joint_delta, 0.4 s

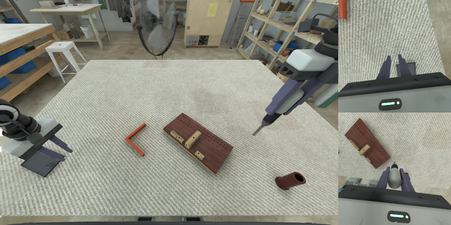R joints 125 66 -106 109 -72 100 43, 399 -331 288, 0 0 -100, 0 -100 0, 34. L joints 60 87 -74 115 -97 77 -81, 351 429 73, 0 -1 -100, -95 32 0, 26. Torso joints 346. Base. Head 0 48. Camera 149 0 553, 67 0 -74, 0 -100 0

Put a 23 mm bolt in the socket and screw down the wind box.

R501499501500501501500466 L470562493402542448522500
